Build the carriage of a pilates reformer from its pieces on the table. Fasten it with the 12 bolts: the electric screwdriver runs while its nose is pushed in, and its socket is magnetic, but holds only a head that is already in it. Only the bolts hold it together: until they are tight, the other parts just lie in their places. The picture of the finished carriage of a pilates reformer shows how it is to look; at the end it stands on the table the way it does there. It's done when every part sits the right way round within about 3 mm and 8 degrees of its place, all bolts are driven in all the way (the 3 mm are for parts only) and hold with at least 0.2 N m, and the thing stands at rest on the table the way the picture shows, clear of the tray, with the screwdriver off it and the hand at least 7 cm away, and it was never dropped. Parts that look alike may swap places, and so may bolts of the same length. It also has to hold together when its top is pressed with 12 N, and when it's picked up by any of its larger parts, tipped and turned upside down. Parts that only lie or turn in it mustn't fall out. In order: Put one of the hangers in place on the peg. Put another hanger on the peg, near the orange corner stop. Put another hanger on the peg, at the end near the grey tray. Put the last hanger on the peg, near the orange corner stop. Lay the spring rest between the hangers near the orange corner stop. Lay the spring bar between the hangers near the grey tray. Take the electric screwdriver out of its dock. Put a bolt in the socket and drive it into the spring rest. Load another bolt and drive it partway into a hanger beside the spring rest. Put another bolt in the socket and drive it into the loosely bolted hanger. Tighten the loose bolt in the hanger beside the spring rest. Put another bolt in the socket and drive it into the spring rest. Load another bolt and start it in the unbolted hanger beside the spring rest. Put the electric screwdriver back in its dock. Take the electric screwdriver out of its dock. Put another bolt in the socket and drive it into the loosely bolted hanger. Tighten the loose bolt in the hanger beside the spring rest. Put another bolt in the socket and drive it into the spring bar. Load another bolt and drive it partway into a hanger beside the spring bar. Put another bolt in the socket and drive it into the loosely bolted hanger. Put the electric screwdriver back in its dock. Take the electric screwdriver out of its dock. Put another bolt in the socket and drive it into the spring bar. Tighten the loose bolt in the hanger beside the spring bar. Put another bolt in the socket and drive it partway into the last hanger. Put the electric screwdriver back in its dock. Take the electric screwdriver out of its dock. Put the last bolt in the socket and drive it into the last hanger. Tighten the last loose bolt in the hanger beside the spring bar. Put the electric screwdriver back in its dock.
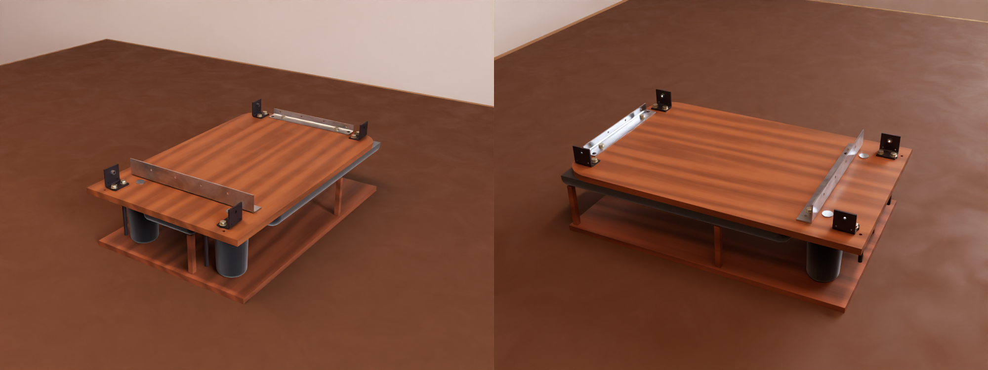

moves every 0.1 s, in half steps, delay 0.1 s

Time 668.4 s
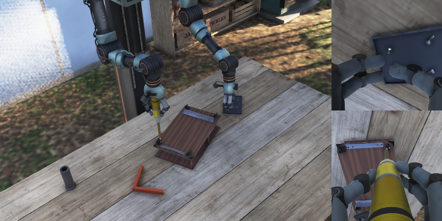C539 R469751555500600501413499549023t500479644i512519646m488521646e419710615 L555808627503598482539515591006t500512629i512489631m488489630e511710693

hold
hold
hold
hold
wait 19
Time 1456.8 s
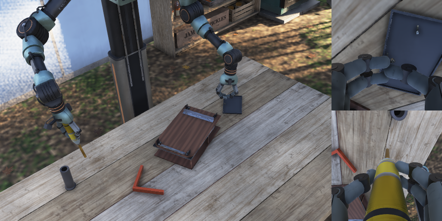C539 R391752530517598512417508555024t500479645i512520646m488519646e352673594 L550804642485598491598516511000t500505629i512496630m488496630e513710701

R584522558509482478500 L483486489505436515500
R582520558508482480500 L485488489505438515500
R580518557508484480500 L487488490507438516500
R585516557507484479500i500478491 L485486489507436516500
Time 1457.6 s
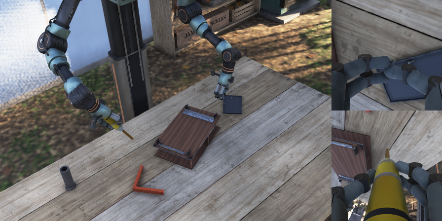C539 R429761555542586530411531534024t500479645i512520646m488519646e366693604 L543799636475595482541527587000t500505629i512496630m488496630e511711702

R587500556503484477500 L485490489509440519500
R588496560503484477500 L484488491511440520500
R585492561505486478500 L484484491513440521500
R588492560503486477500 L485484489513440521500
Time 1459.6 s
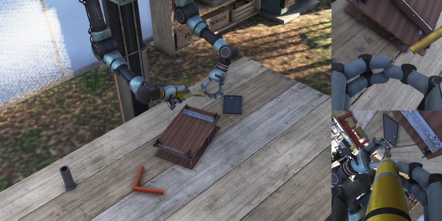C539 R498763599568549555438578507024t500479645i512520646m488519646e411712627 L528788624457583465410456507000t500505629i512496630m488496630e507712703

hold
hold
L499498502
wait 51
Rt500527488
hold
hold
hold
hold
hold
hold
hold
hold
hold
hold
hold
hold
hold
hold
hold
hold
hold
hold
hold
hold
hold
hold
hold
hold
hold
R499498502t500528487i500479492
R504502506
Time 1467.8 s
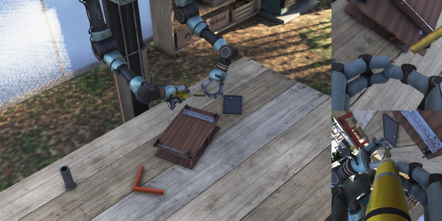C539 R498763599568549555438578507024t500479645i512520646m488519646e411712627 L528788624457583465410457508000t500505629i512496630m488496630e507712702

R510506508
R511508509
R511508509
R510506508
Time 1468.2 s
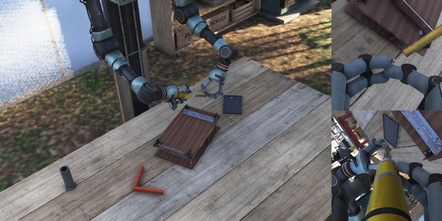C539 R501765601568549555438578507024t500479645i512520647m488519646e414712628 L528788624457583465410457508000t500505629i512496630m488496630e507712702

R505504509 L499496502
hold
hold
hold
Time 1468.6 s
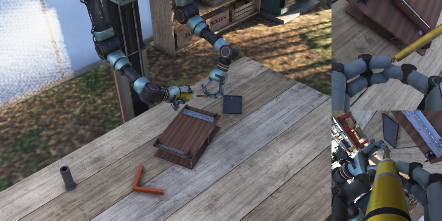C539 R502766602568549555438578507024t500479645i512520647m488519646e415712628 L528787624457583465410457508000t500505629i512496630m488496630e507712703

hold
hold
hold
hold
R499496502
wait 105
R499496502
hold
R501496503
R501498503
R501498503498498499500
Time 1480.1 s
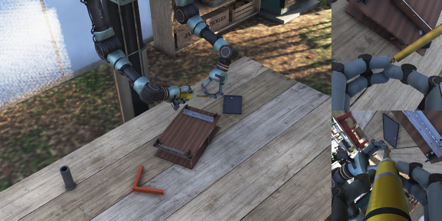C539 R502766602568549555438578507024t500479645i512520647m488519646e415712628 L528787624457583465410457508000t500505629i512496630m488496630e507712703

R501498503490492492500
R500500504482486486500
R500500504479484483500
R500498504475482481500
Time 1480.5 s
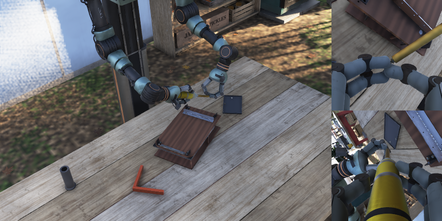C539 R503766602568549555444583495024t500479645i512520647m488519646e416711628 L529787624457583465410456508000t500505629i512496630m488496630e507712703

R500498504475482481500
R500500504477482482500
R500500504477482482500
R500498504477484482500
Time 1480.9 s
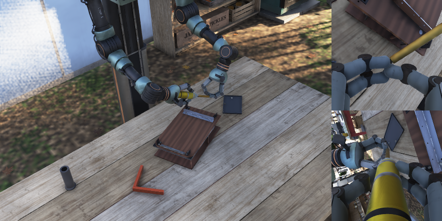C539 R503767603567549555458587473024t500479645i512520647m488519646e416711628 L529787624457583465410457508000t500505629i512495630m488496630e507712703

R498498504479484483500
R499498502481484483500
R499498502497498497500
R499496502516512513500
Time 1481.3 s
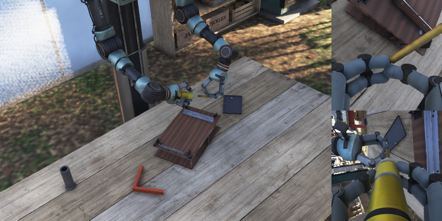C539 R503767603567550555472586457024t500479645i512520647m488519646e416711629 L529787624457583465410456508000t500505629i512495630m488496630e507712703

R501496503525518519500
R501496503527520520500
R501498503526520521500
R499498502526520521500
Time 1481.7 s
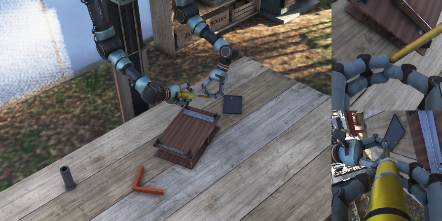C539 R503767603568549555455587477023t500479645i512520647m488519646e416711629 L529787624457583465410456508000t500505629i512495630m488496630e507712703

R498496504527520520500
R498496504527520520500
R501496503527518520500
R501496503527518520500
